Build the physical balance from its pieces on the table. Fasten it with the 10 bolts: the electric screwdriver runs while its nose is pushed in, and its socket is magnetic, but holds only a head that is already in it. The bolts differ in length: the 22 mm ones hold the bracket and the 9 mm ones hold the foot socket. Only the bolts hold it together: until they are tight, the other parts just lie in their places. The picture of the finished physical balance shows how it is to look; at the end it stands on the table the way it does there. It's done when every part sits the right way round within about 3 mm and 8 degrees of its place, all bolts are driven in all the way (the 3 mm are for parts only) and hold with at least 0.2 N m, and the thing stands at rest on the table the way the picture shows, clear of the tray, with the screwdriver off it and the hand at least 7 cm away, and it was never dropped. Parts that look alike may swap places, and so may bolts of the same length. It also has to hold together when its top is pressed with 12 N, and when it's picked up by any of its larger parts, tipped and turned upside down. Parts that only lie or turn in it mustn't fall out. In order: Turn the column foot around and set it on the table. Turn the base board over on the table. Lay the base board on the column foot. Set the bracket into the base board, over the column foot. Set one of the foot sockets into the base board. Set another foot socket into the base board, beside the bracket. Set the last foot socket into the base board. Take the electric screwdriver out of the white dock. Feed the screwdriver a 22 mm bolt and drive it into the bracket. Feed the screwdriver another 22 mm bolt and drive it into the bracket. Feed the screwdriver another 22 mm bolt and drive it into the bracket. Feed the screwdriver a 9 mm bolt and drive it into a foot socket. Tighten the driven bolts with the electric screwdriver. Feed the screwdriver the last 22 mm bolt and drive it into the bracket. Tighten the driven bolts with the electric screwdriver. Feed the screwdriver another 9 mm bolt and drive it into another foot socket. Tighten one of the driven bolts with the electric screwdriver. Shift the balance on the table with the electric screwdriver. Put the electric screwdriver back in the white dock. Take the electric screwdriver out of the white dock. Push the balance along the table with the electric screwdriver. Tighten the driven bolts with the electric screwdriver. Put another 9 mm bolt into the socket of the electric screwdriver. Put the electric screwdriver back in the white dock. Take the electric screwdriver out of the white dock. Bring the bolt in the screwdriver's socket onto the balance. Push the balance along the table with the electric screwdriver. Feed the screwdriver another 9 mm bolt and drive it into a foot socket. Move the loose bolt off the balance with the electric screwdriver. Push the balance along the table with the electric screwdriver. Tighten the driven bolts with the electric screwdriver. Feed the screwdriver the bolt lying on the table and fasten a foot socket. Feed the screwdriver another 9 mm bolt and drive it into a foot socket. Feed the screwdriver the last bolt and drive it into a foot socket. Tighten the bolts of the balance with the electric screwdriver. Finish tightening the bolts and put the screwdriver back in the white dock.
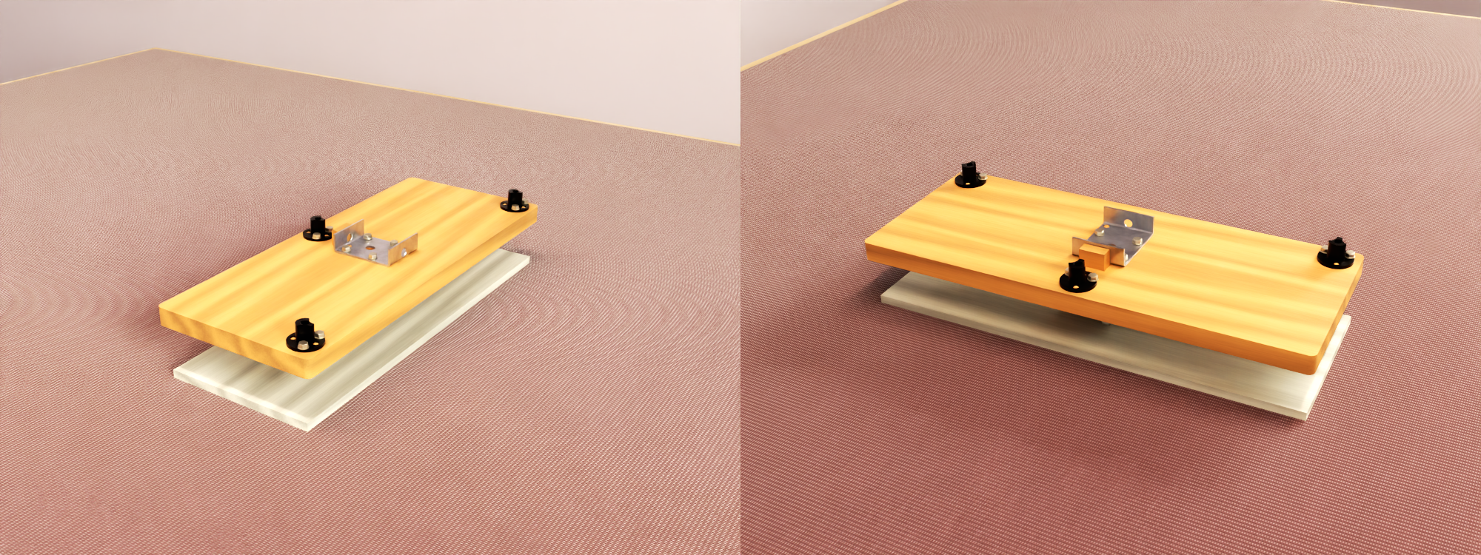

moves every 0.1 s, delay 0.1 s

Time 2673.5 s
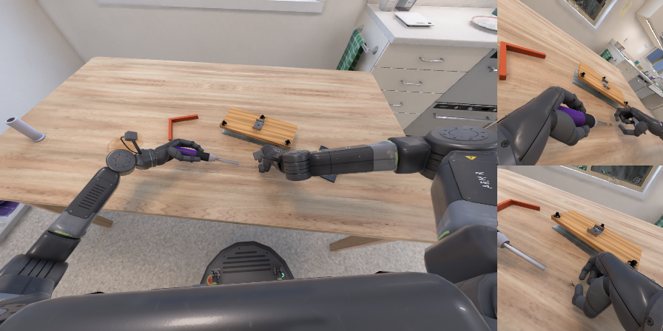C558 R512635338462592503503498600002t518535607i518559608m506544573r490540566l479539559e605567300 L457621340593534488495480402022t514474624i523437625m506435625r489457556l478458551e387605247 E497553

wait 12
R499497500500500499500
R498495501500500498500
R497493501500501497500
R497493501499501496500 L500498499
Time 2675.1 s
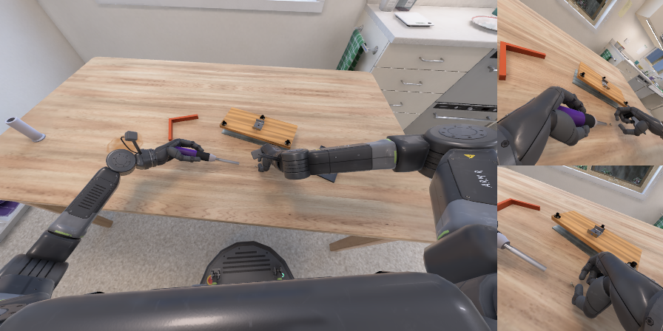C558 R512634338464593503503498600002t518535607i518559608m506544573r490540566l479539559e604567301 L457621340593534488495480402022t514474624i523437625m506435625r489457556l478458551e387605247 E497553

R497493500499500496500e492491508
R498494501500500497500
R499495500
hold
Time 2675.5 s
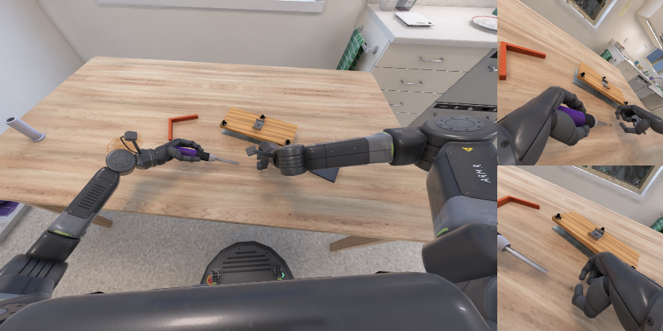C558 R511632339468595503504499600002t518535607i518559608m506544574r490540566l479539559e601564304 L457621340593534488495480402022t514474624i523437625m506435625r489457556l478458551e387605247 E497553

hold
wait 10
Lt504475491
R500500499
R500502498500502500500 Lt504475492
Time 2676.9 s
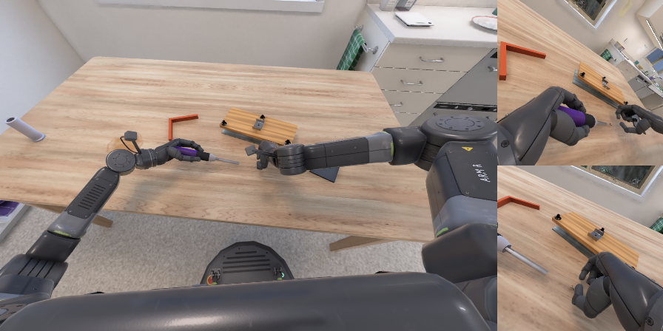C558 R511631339468595503504498600002t518535607i518559608m506544574r490540566l479539559e601564304 L457621340593534488495480402022t515474624i523436625m506435625r489457556l478458551e387605247 E497553

R499505498500505500500 Li498513495
R499510497500507500500
R498513497500509500500
R498514497500508499500
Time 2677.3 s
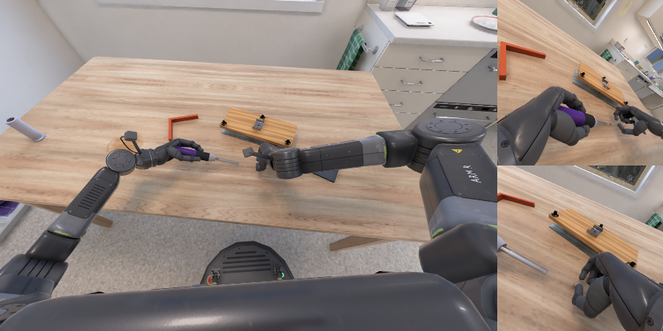C558 R510634338469595505511499599002t518535607i518559608m506544574r490540566l479539559e599566304 L457621340593534488495480402022t515474624i522436625m506435625r489457556l478458551e387605247 E497553

R499512498500505499500 Lt503475492
R500509499500502500500e494504502
R501504499
R500501499 Li499513496
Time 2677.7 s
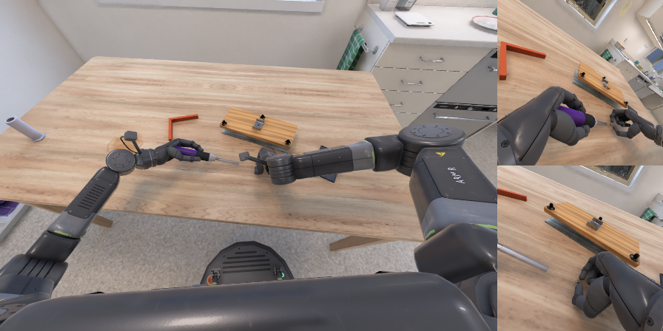C558 R510639338469595506518499598002t518535607i518559608m506544574r490540566l479539559e595570305 L457621340593534488495480402022t515474624i522436625m506435625r489457556l478458551e387605247 E497553

R500499499
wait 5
R501500499
R501501499
R501501499 Lm500510496
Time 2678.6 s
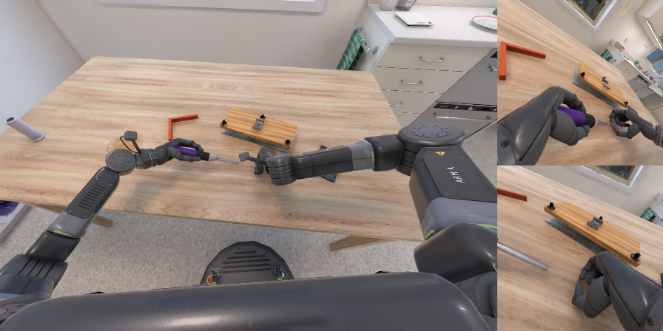C558 R510639338469595506517499598002t518535607i518559608m506544574r490540566l479539559e595570305 L457621340593534488495480402022t515474624i523436625m506435625r489457556l478458551e387605247 E497553

R501501499
R500501500
R500501500
R500501499
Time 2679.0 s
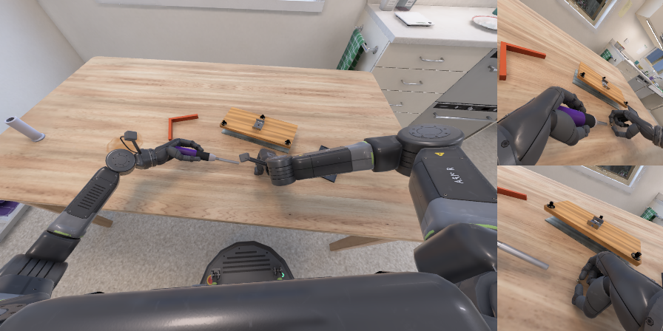C558 R510640338469595506517499598002t518535607i518559608m506544574r490540566l479539559e595571305 L457621340593534488495480402022t515474624i523436625m507435625r490457556l478458551e387605247 E497553

R501499499
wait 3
Rt499500500
hold
hold
R500500499
R500501499
R501502499t500504500i500495500
hold
